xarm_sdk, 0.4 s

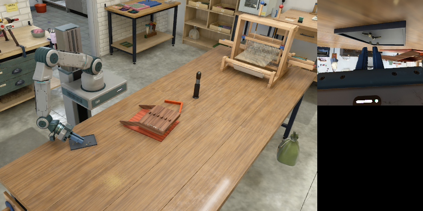R 336 -340 793, 74 46 -50, -59 79 -14, 10. Base. Camera 1400 -1061 1863, -50 67 -55, 79 62 4
arm.set_servo_cartesian([336.5, -340.2, 792.9, -164.1, 58.9, -129.7])
arm.set_gripper_position(78)
base.move(0.0, 0.0, 0.0)

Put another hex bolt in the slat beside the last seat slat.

arm.set_servo_cartesian([354.9, -326.1, 780.7, -164.2, 58.9, -130.2])
